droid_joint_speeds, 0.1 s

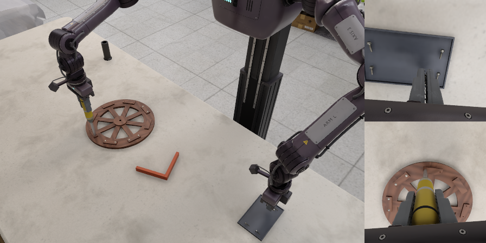R joints 71 30 -85 38 -75 -6 95, 599 -334 947, -1 0 -100, 3 -100 0, 29. L joints 55 62 -106 82 -41 -10 23, 365 394 799, 0 1 -100, -100 -7 0, 2. Torso joints 895. Base. Camera 950 569 1739, -50 -51 -70, -71 70 -1

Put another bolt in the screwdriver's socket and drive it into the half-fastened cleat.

[-0.01, 0.05, 0.01, 0.06, 0.00, -0.01, 0.01, 1.00, 0.00, 0.00, 0.00, 0.00, 0.00, 0.00, 0.00, 1.00, 0.000, 0.000, 0.000, 0.00]
